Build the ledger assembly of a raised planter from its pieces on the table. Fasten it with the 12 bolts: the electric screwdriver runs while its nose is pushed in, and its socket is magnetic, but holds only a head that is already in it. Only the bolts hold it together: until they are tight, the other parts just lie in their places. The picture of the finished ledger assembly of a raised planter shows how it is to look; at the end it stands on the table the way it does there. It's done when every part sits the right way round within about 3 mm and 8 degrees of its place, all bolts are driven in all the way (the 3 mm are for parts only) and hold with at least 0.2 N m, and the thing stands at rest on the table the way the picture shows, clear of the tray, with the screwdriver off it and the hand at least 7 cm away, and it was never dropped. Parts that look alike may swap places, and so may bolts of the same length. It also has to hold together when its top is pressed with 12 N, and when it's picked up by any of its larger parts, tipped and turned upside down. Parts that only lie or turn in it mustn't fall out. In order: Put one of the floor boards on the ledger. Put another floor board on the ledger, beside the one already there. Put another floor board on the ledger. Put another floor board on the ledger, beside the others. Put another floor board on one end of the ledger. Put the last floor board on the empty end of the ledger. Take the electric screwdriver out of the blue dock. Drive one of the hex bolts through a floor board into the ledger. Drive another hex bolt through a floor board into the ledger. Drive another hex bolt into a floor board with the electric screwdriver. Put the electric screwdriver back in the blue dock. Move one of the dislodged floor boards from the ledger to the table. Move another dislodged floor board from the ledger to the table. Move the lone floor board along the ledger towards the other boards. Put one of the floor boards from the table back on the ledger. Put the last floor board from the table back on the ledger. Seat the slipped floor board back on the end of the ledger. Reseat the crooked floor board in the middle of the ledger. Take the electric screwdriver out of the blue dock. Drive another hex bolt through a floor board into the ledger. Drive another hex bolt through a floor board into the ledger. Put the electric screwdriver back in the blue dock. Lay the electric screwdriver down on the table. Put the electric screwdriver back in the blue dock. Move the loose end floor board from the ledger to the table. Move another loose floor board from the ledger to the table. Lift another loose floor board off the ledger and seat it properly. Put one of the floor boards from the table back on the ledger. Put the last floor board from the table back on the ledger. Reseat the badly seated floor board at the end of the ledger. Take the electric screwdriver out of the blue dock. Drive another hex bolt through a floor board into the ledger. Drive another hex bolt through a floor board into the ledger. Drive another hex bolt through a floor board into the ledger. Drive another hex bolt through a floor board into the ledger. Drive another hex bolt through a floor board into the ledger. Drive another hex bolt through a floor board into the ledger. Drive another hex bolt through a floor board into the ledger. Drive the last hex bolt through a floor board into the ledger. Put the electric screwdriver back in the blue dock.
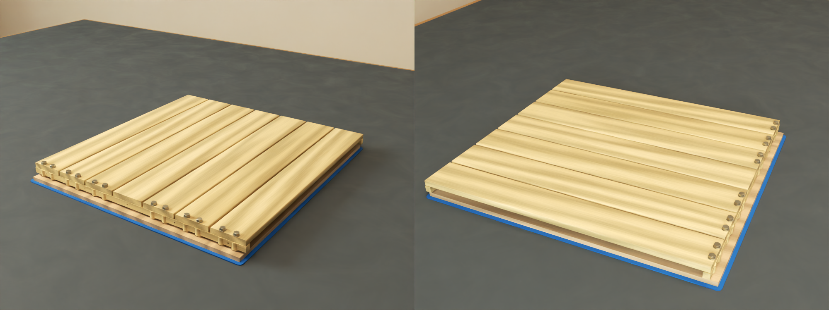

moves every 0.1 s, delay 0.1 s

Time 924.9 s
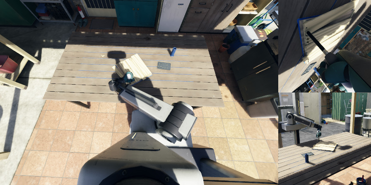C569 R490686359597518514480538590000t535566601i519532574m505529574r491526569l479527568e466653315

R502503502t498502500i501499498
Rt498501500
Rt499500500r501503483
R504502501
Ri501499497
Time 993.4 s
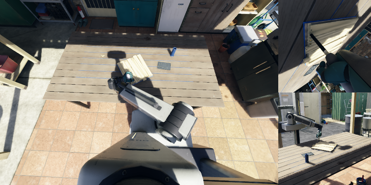C569 R493690355598518512481548586000t537566601i519531573m505529574r492526568l480528564e469655314

Ri500499498
hold
hold
hold
hold
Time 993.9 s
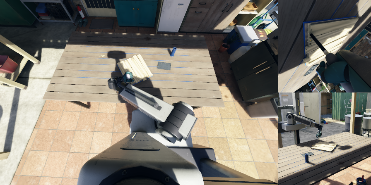C569 R493690355598518512481548586000t537566601i519531573m505529574r492526568l480528564e469654314

hold
hold
hold
hold
hold
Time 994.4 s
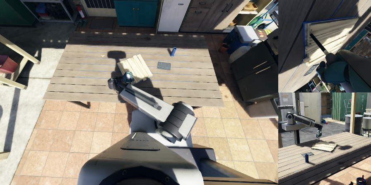C569 R493690355598518512481548586000t537566601i519531573m505529574r492526568l480528564e469654314

hold
hold
hold
Rl502499492
Rl503500492
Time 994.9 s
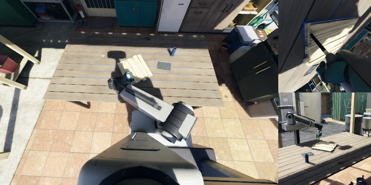C569 R493690355598518512481548586000t537566601i519531573m505529574r492526568l479528564e469654314

Rr500501484l502500492
Ri500499498l503500492
hold
hold
hold
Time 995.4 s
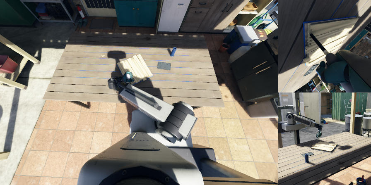C569 R493690355598518512481548586000t537566601i519531573m505529574r491526568l479528564e469654314

hold
hold
hold
hold
hold
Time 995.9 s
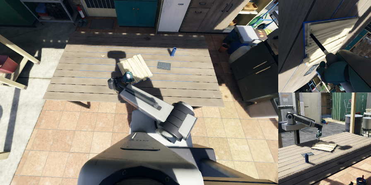C569 R493690355598518512481548586000t537566601i519531573m505529574r491526568l479528564e469654314

hold
hold
hold
hold
hold
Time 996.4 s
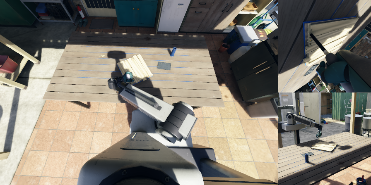C569 R493690355598518512481547586000t537566601i519531573m505529574r491526568l479528564e469654314

hold
hold
hold
Rr501501484
hold
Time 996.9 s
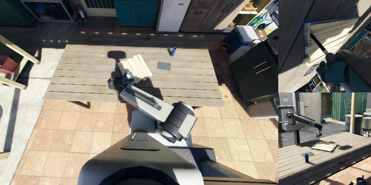C569 R493690355598518512481547586000t537566601i519531573m505529574r491526568l479528564e469654314

hold
Rt497505498
hold
hold
hold
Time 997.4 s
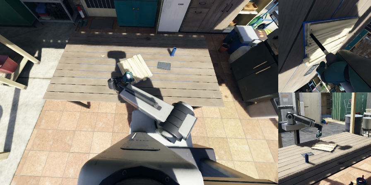C569 R493690355598518512481548586000t537565602i519531573m505529574r492526568l479528564e469654314

hold
hold
hold
Rl503499491
hold
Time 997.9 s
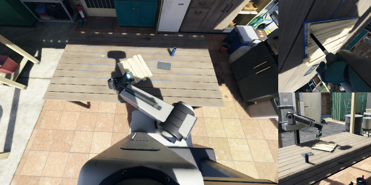C569 R493690355598518512481548586000t537565602i519531573m505529574r492526568l479528564e469654314

hold
hold
hold
Rr501502484
hold
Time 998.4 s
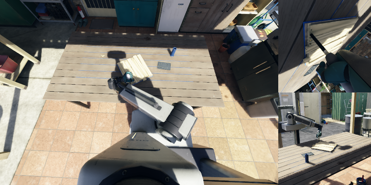C569 R493690355598518512481548586000t537565602i519531573m505529574r492526568l479528564e469654314

hold
Rl504500491
hold
hold
hold
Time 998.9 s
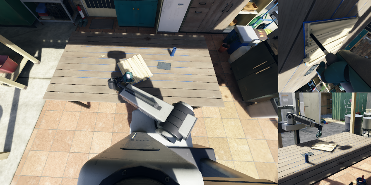C569 R493690355598518512481548586000t537565602i519531573m505529574r492526568l480528564e469654314

Rl503500491
hold
R501499501l504500491
Rl503500491
hold
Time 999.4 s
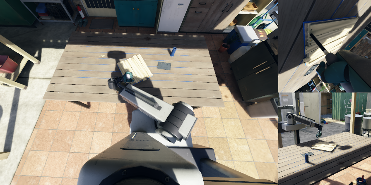C569 R493690355598518512481548586000t537565602i519531573m505529574r492526568l480528564e469654313

hold
hold
hold
Rl503500492
Ri500500498
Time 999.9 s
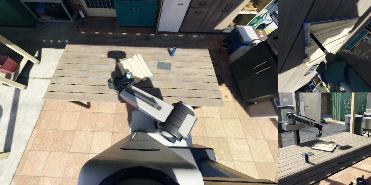C569 R493690355598518512481547586000t537565602i519531573m505529574r492526568l479528564e469654313

hold
hold
hold
hold
Ri501499498
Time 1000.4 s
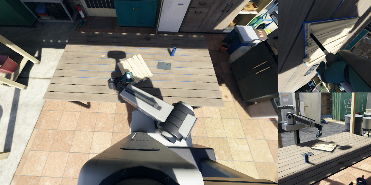C569 R493690355598518512481548586000t537565602i519532573m505529574r492526568l479528564e469654313

hold
Rl503501492
hold
Rr500501484
hold
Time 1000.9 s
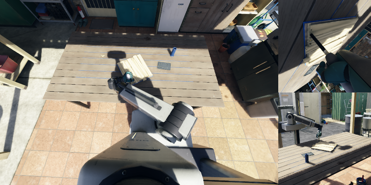C569 R493690355598518512481548586000t537565602i519532573m505529574r492526568l479528564e469654314

Rl503500492
hold
Ri500498498
hold
hold
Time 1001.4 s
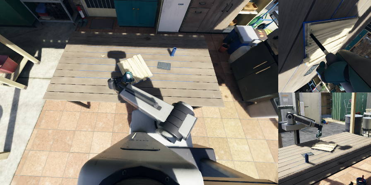C569 R493690355598518512481548586000t537565602i519531574m505529574r491526568l479528564e469654314

hold
hold
hold
Rt497505497i500499498l503499492
hold
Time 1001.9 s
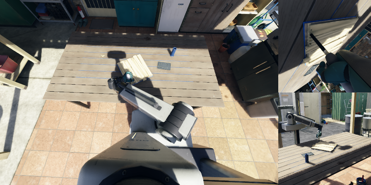C569 R493690355598518512481548586000t537565602i519531574m505529574r491526568l479528564e469654314

Rr501502484
hold
hold
Rl504500492
Rt497504497
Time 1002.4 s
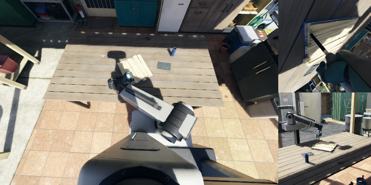C569 R493690355598518512481548586000t537565602i519531574m505529574r492526568l479528564e469654314

Ri500500498
hold
Rt497504498
hold
hold
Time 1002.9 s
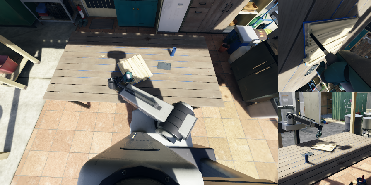C569 R493690355598518512481548586000t537566601i519532573m505529574r492526568l479528564e469654314

hold
Rt497504499l503499492
hold
hold
hold
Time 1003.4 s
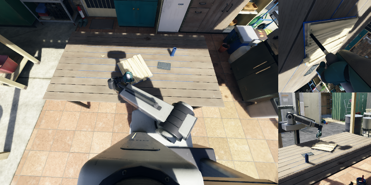C569 R493690355598518512481548586000t537565602i519532573m505529574r492526568l479528564e469654314

Ri501499499
hold
hold
hold
Rt497505497
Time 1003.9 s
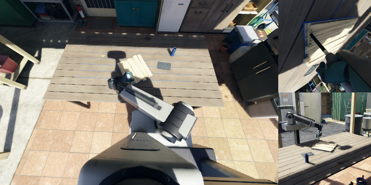C569 R493690355598518512481548586000t537565602i519531574m505529574r492526568l479528564e469654314

Rl504500492
hold
Ri500499498
hold
Rl503500492
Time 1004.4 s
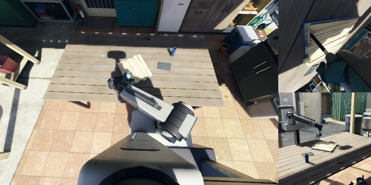C569 R493690355598518512481548586000t537565602i519531574m505529574r492526568l480528564e469654314

R502499502
R502500502
R502500503
hold
hold
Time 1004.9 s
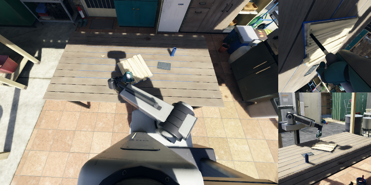C569 R493690356598519512480548586000t537565602i519531574m505529574r492526568l479528564e469654314

hold
hold
Rl503501492
hold
Rt498506497
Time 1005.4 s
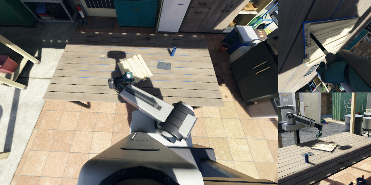C569 R493690356597519512480548586000t537565602i519531574m505529574r492526568l479528564e469654314

hold
hold
hold
hold
hold
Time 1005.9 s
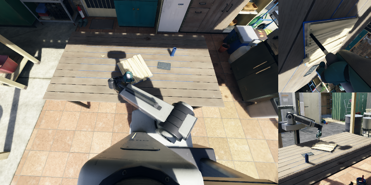C569 R493690356597519512480548586000t537565602i519531574m505529574r492526568l479528564e469654314

Rl503500492
hold
Rt497506496
Rl503499493
hold
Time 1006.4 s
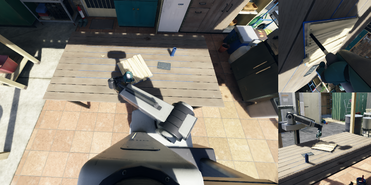C569 R493690356597519512480548586000t537565602i519531574m505529574r492526568l479528564e469654314

Ri501500498
hold
Rl504500492
hold
hold
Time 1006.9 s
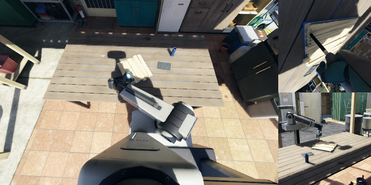C569 R493690356597519512480548586000t537565601i519532573m505529574r492526568l479528564e469654314

Ri500499498
hold
hold
hold
hold
